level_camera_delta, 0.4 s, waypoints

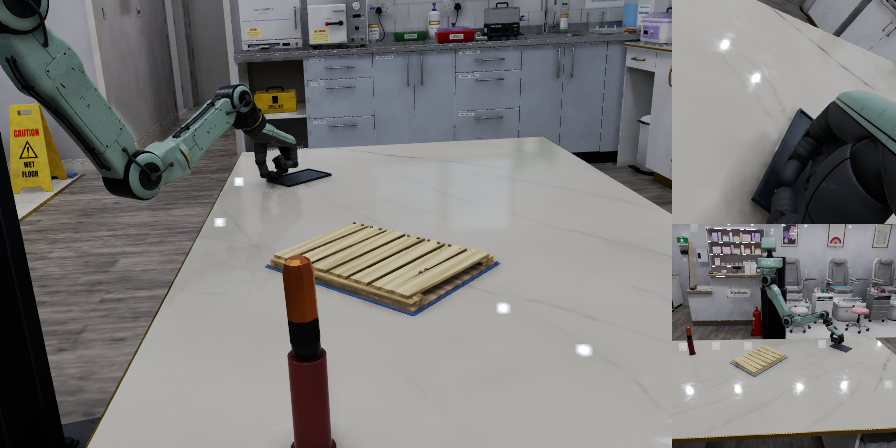R -178 437 1713, 2 100 2, 69 -3 72, 0, tips 22 45 128, 24 68 131, 8 52 89, -13 49 79. Base. Camera 445, -2 32 95, 100 5 0

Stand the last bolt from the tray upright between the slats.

R497504505500506500500t500500500i500500500m500500500r500500500 B500500500
